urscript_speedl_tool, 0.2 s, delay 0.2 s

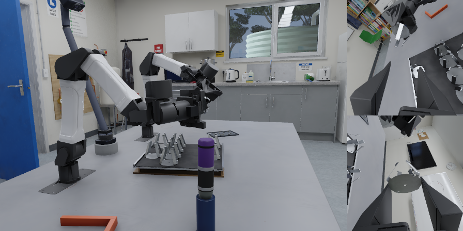R 75 109 851, 78 -2 62, -3 -100 0, 64. L 97 96 1012, 1 41 -91, -65 69 30, 60. Camera 344, 0 16 99, 100 3 0

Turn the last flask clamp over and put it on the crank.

speedl(in_tool([0.074, -0.011, 0.025, -0.08, 0.30, 0.13]), a=5) # right
rq_move(49) # right
speedl(in_tool([0.000, 0.000, 0.000, 0.00, 0.00, 0.00]), a=5) # left
rq_move(52) # left
